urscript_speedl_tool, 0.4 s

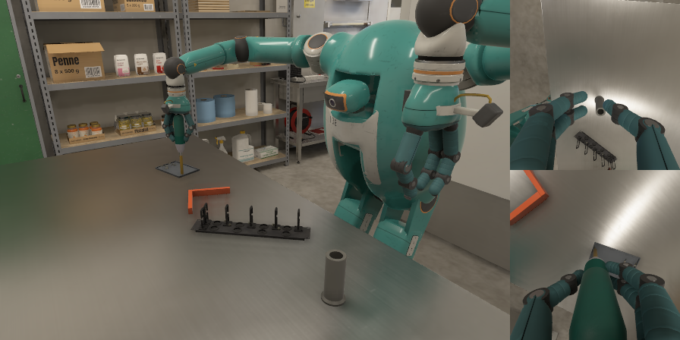R -269 354 1252, -2 100 1, -94 -2 34, 26, tips 0 -22 145, 12 22 146, -12 20 146. L 236 219 494, 0 100 0, -85 0 -52, 22, tips 0 20 145, 12 -19 147, -12 -18 146. Base. Camera 1259, -1 36 93, 100 2 0

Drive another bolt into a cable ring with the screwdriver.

speedl(in_tool([-0.020, 0.001, -0.048, 0.01, 0.07, -0.06]), a=5) # right
rq_move(232) # right
set_thumb([0.000, 0.000, 0.000]) # right
set_index([0.000, 0.000, 0.000]) # right
set_middle([0.000, 0.000, 0.000]) # right
speedl(in_tool([0.000, 0.000, 0.000, 0.00, 0.00, 0.00]), a=5) # left
rq_move(211) # left
set_thumb([0.000, 0.000, 0.000]) # left
set_index([0.000, 0.000, 0.000]) # left
set_middle([0.000, 0.000, 0.000]) # left
set_base([0.000, 0.000, 0.000])
